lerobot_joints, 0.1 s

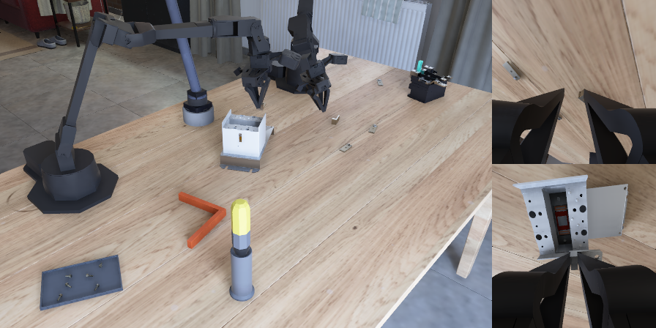R joints 63 25 67 -3 83 36, 294 -30 160, 8 5 -100, -46 89 0, 7. L joints 55 5 118 -26 57 126, 320 228 69, 32 17 -93, -81 55 -18, 24. Camera 1019 -832 664, -59 60 -54, 72 69 -1
{"right_j1.pos": 63.3, "right_j2.pos": 25.4, "right_j3.pos": 66.7, "right_j4.pos": -3.1, "right_j5.pos": 83.5, "right_j6.pos": 36.3, "right_grip.pos": 11, "left_j1.pos": 54.9, "left_j2.pos": 5.1, "left_j3.pos": 117.8, "left_j4.pos": -25.5, "left_j5.pos": 56.9, "left_j6.pos": 126.3, "left_grip.pos": 37}

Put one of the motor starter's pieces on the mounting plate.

{"right_j1.pos": 63.3, "right_j2.pos": 25.4, "right_j3.pos": 66.9, "right_j4.pos": -3.1, "right_j5.pos": 83.3, "right_j6.pos": 36.3, "right_grip.pos": 0, "left_j1.pos": 58.8, "left_j2.pos": 4.1, "left_j3.pos": 122.6, "left_j4.pos": -34.5, "left_j5.pos": 56.6, "left_j6.pos": 123.9, "left_grip.pos": 37}
